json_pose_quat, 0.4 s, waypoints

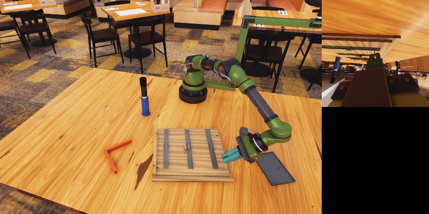R 484 226 64, 15 -69 -71, 90 39 -19, 6. Camera 1059 164 720, -75 -26 -60, -31 95 -2
{"arm": {"position": [0.484, 0.226, 0.064], "rotation": [0.265, 0.478, 0.790, -0.278], "gripper": 0.006}}

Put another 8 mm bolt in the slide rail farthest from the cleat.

{"arm": {"position": [0.485, 0.197, 0.060], "rotation": [0.427, 0.493, 0.683, -0.328], "gripper": 0.000}}
